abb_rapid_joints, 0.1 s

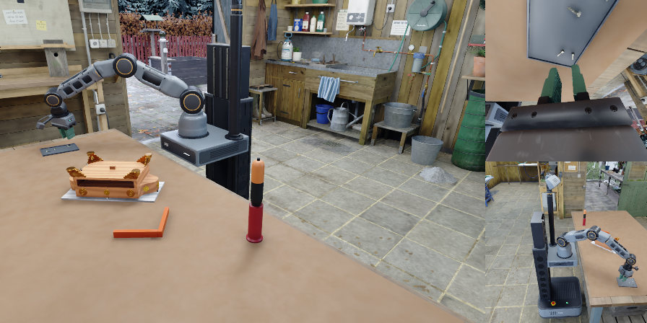R joints 34 55 65 -12 65 -53, 516 -347 61, -17 -12 -98, 43 -90 4, 21. Torso joints 423. Base. Camera 928 1241 549, -64 -66 -39, -72 69 3
MoveAbsJ [33.6,54.5,65.1,-12.2,64.8,-53.1], vmax, fine, tool0;
g_MoveTo 21.1;
Set_torso [423.4];
Set_base [0.0,0.0,0.0];

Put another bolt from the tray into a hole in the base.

MoveAbsJ [34.9,57.3,62.9,-13.5,64.0,-49.4], vmax, fine, tool0;
g_MoveTo 25.0;
